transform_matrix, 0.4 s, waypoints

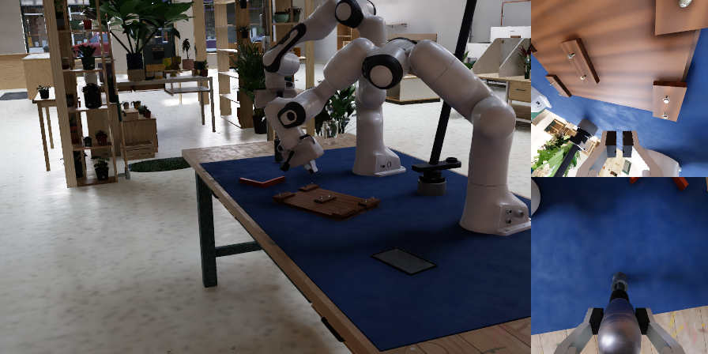R 345 -692 225, 6 37 -93, 99 -17 0, 34. L 415 -135 103, -43 28 -86, 19 -90 -39, 6. Camera 1181 1678 610, -30 -92 -26, -95 32 -3
right matrix: 0.157 0.985 0.065 0.345 0.914 -0.170 0.368 -0.692 0.374 0.001 -0.928 0.225; gripper: 0.034
left matrix: 0.883 0.186 -0.431 0.415 0.327 -0.903 0.280 -0.135 -0.337 -0.388 -0.858 0.103; gripper: 0.006

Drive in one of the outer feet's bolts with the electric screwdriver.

right matrix: 0.118 0.992 0.049 0.351 0.920 -0.128 0.371 -0.686 0.374 0.002 -0.927 0.285; gripper: 0.000
left matrix: 0.890 0.430 -0.152 0.387 0.440 -0.721 0.535 -0.094 0.120 -0.543 -0.831 0.099; gripper: 0.008
